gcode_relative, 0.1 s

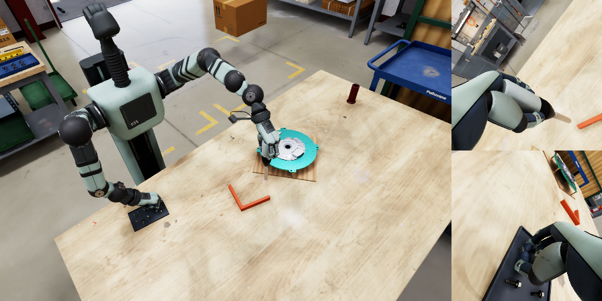R 394 -163 -1, 0 0 -100, 33 94 0, 0, tips 15 34 89, 16 46 90, 5 38 53, -8 37 47. L 690 189 284, 2 -5 -100, -99 12 -3, 27, tips 13 -20 104, 20 -59 105, 5 -59 105, -9 -36 47. Base. Camera 1116 -308 983, -55 42 -72, 66 75 -7

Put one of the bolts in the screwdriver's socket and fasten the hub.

T1 M100 (thumb) 0.0 1.5 -1.0
T1 M100 (index) 0.0 -1.0 -1.0
T2 G91 G1 X0.0 Y0.0 Z0.0 A0.0 B0.0 C0.0 S12.0
